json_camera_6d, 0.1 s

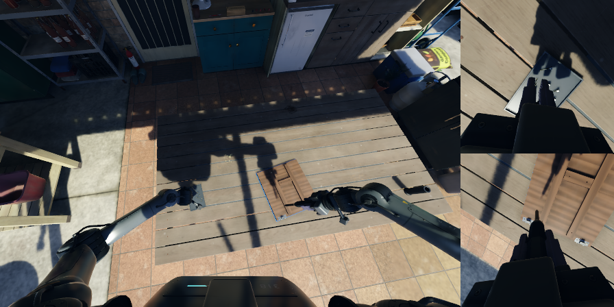R 361 239 731, -27 35 90, 64 -63 44, 29. L -246 251 930, -13 21 97, 75 -62 24, 10. Base. Head 0 69. Camera 1001, 0 -36 -93
{"right": {"position": [0.361, 0.239, 0.731], "rotation": [-0.721, -0.691, 0.059, 0.640, -0.630, 0.439], "gripper": 0.029}, "left": {"position": [-0.246, 0.251, 0.930], "rotation": [-0.647, -0.759, 0.078, 0.751, -0.615, 0.241], "gripper": 0.010}, "base": [0.000, 0.000, 0.000], "head": [0.001, 1.200]}

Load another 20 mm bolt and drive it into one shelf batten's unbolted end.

{"right": {"position": [0.417, 0.230, 0.720], "rotation": [-0.860, -0.501, 0.101, 0.498, -0.778, 0.384], "gripper": 0.000}, "left": {"position": [-0.246, 0.250, 0.930], "rotation": [-0.647, -0.759, 0.077, 0.751, -0.615, 0.241], "gripper": 0.010}, "base": [0.000, 0.000, 0.000], "head": [0.002, 1.200]}
